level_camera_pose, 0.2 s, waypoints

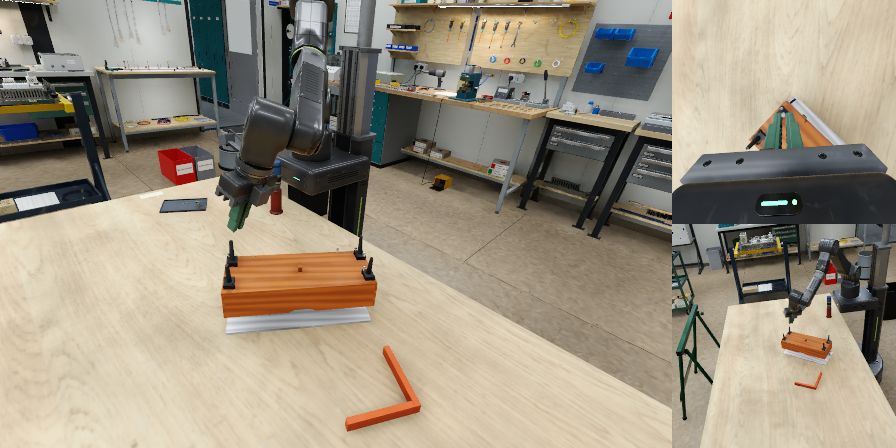R -183 345 615, -33 94 9, 51 10 85, 6. Base. Camera 552, 3 48 88, 100 -7 0
R454586404467594509551510585006 B500500500

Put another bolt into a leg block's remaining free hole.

R459589396462591514549507587000
